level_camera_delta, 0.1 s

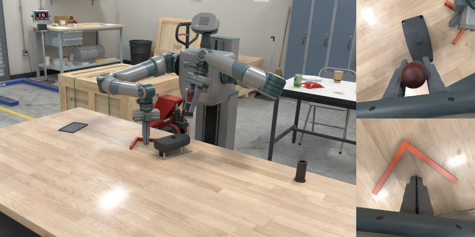R -137 712 1779, 1 100 -4, 94 0 33, 2. L 68 514 1721, -27 95 -18, -56 0 83, 33. Camera 730, 1 31 95, 100 -3 0

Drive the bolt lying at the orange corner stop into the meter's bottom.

R506450497504511494498 L501505500500500500482
